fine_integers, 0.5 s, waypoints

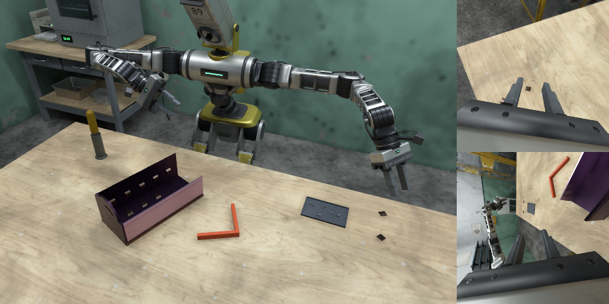R 380 -44 288, 9 88 -47, 29 -48 -83, 34. L 452 694 202, 37 44 -82, 76 -65 0, 39. Base. Camera 1281 473 824, -77 -27 -58, -33 94 1
38006,-4436,28753,-20620,-2456,-2776,3365,45151,69372,20233,-25203,-11570,-7972,3895,0,0,0

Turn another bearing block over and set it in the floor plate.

37002,-4811,29056,-20617,-2472,-2766,3313,45051,68918,4607,-25220,-11567,-7990,3895,-2,5,5
